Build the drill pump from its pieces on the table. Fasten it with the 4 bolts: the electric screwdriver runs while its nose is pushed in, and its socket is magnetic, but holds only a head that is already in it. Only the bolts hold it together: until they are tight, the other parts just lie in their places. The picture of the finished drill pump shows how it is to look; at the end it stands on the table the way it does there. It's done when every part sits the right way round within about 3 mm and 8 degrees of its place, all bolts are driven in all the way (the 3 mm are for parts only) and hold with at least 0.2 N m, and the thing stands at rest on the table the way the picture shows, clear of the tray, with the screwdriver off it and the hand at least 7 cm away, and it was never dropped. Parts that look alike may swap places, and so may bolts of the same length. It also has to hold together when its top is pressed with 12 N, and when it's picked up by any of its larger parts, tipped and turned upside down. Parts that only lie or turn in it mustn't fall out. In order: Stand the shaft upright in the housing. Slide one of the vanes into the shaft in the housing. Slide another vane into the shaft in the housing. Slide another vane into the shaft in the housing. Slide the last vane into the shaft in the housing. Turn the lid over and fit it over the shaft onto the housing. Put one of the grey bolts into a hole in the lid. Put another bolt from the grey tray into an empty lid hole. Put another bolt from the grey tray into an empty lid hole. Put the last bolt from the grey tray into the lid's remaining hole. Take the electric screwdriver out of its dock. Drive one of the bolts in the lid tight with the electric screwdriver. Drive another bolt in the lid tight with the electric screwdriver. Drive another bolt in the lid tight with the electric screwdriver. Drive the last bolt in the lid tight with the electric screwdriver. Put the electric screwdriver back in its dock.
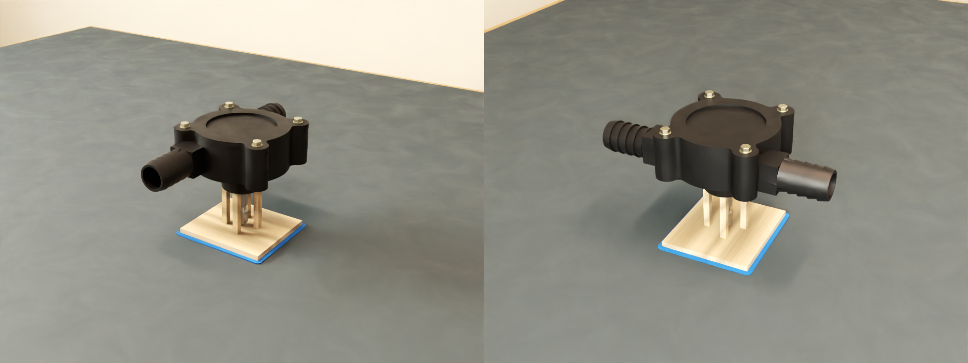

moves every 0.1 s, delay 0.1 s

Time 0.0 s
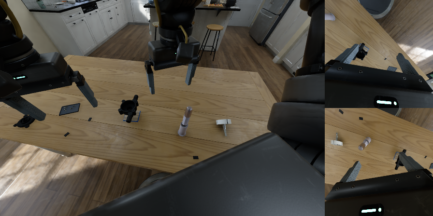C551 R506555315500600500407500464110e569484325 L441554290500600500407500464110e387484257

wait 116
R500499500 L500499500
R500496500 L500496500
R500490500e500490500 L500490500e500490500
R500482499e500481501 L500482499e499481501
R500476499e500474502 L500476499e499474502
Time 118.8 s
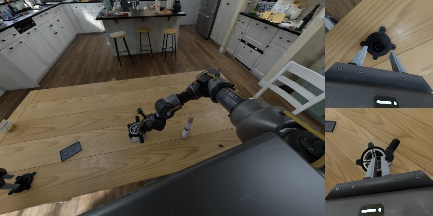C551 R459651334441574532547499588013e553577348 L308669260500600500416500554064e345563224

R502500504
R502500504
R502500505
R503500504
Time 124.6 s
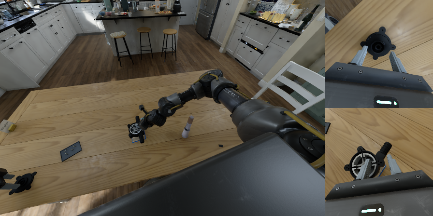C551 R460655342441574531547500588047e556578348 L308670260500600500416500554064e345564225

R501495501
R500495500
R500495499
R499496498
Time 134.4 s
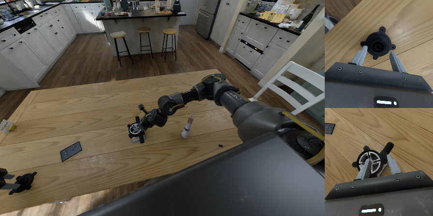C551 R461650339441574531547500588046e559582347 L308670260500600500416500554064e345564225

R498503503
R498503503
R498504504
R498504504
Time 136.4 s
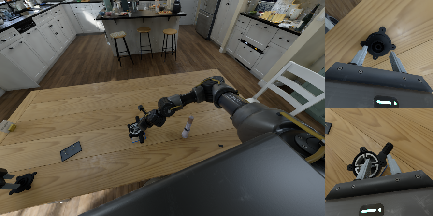C551 R459654341440574531547500588046e559584346 L308670260500600500416500554064e345564225

hold
R501501501
R502501502
R502501502
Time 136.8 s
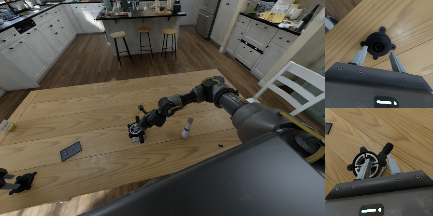C551 R459654341440574531547500588046e559584346 L308670260500600500416500554064e345564225

R502501502
R502501502
R502501502
R502501502
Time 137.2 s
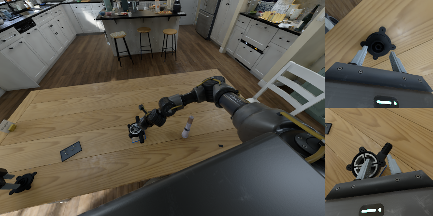C551 R460654342440574531547500588046e560584346 L308670260500600500416500554064e345564225

R502501502
R502501502
hold
hold
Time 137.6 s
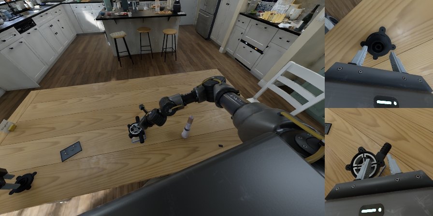C551 R460654342440574531547500588046e560584346 L308670260500600500416500554064e345564225

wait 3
Re509520491
R501498501
R501497500
R499497499
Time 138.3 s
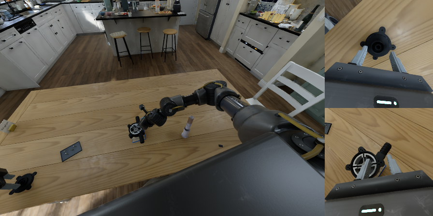C551 R461654342440574531547500588046e563589344 L308670260500600500416500554064e345564225

R498499497
R497499497
R498500497
R499501499
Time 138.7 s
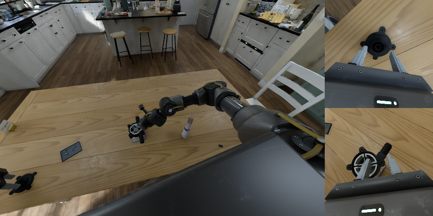C551 R460653341441574531547500588046e562589344 L308670260501600500416500554064e345564225

R500502500
R500503500
R501503499
R501503499
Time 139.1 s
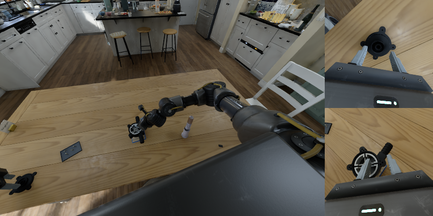C551 R460654341441574531547500588046e561589344 L308670260500600500416500554064e345564225

R501502500
R501501502
hold
R501500503
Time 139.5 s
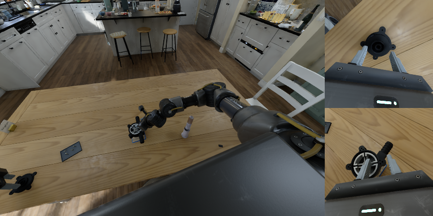C551 R460655341441574531547500588046e562590343 L308670260500600500416500554064e345564225

R501500503
R502500503
R502500503
hold
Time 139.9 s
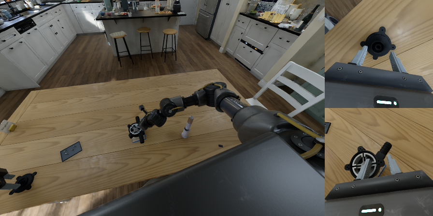C551 R460655342440574531546500589047e563590343 L308670260500600500416500554064e345564225

hold
R500500500
hold
hold
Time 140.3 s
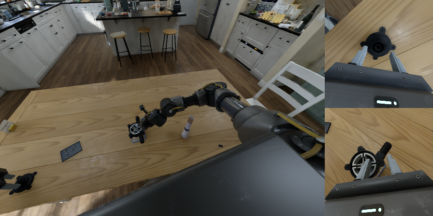C551 R460655342440574531546500589046e563590344 L308670260500600500416500554064e345564225

R501500501
hold
hold
R500500500
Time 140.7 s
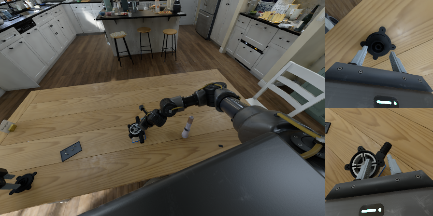C551 R460655342440574531546500589047e563590343 L308670260500600500416500554064e345564225

R499500498
R499500497
R499499497
R500497497
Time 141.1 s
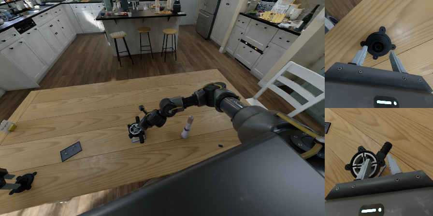C551 R460655341441574531547500588046e562590343 L308670260500600500416500554064e345564225

R501492497
R504488496
R510484490
R513484487
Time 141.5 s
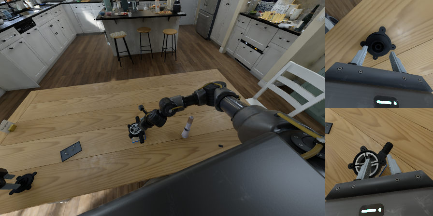C551 R461652340440574531547500588046e562589344 L308670260500600500416500554064e345564225

R509490490
hold
hold
hold
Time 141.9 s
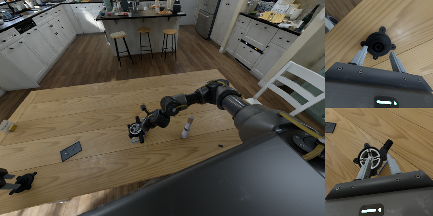C551 R464648337440574531547500588046e564587345 L308670260500600500416500554064e345564225

hold
hold
hold
hold
hold
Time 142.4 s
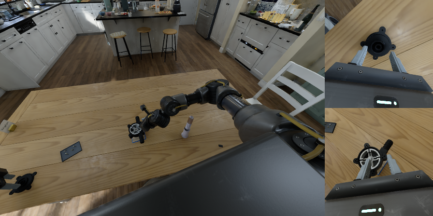C551 R464648337441574531547500588046e564587345 L308670260500600500416500554064e345564225

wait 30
R501500501500501500480
R505500504499502501500
R511500508497504502500
R521500514493507504500
R530500522490510506500
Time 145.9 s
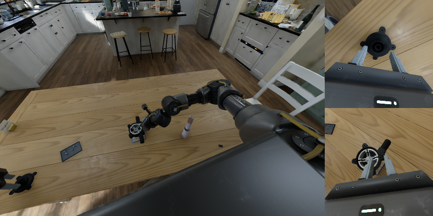C551 R466648338441574532549502587026e567587344 L308670260501600500416500554064e345564225

R539500529487513508500
R544500534485516508500
R548500535483517509500
R549501534483518509500e550488485
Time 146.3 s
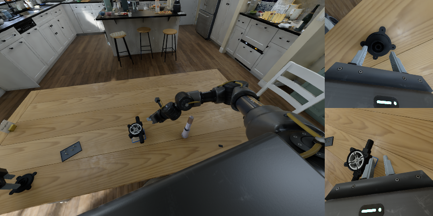C551 R482648351439574529565525572026e591584340 L308670260500600500416500554064e345564225

R550501532483518509500
R549501529482518509500
R549502525482517509500
R548502522482517508500
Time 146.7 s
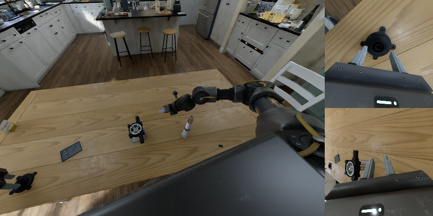C551 R500649362437573527574546549026e604581335 L308670260501600500416500554064e345564225

R546502519482517508500
R546503515482518508500
R546503510482518508500
R546503506482517507500
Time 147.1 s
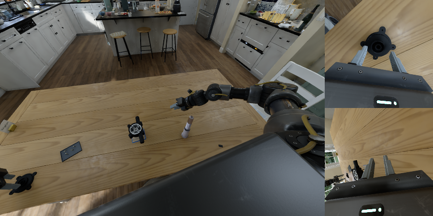C551 R519650370435572524576563516026e617577328 L308670260500600500416500554064e345564225

R545504501481517507500e523488483
R544505497481517507500
R543505492481517507500
R542505487481517507500
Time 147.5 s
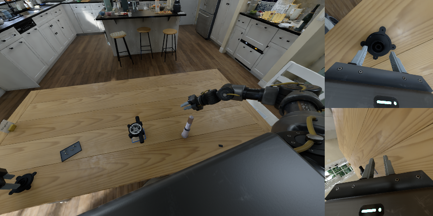C551 R538651372433571521568570479026e627572320 L308669260500600500416500554064e345564225

R541506483482517507500
R541507479481517506500
R539508474481517506500
R537508470481516506500
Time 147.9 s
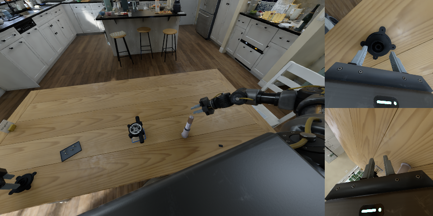C551 R555653365432571519553565446026e635568311 L308669260500600500416500554064e345564225

R537509465480516506500
R538508461480517506500
R537508457480517506500
R536508455480516506500
